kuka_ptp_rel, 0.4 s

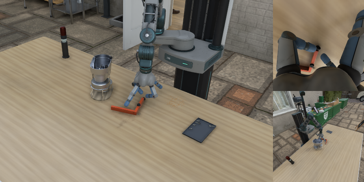R joints 56 -83 37 117 0 27 -53, 460 22 15, 0 0 -100, 17 99 0, 24, tips 0 -21 128, 125 0 138, 0 22 128, -125 0 138. Torso joints 574. Base. Camera 1530 742 888, -68 -49 -54, -60 80 3

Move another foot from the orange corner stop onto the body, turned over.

PTP_REL {A1 -0.14, A2 0.23, A3 0.82, A4 -0.18, A5 -0.07, A6 -0.61, A7 0.73}
GRIP(23.9)
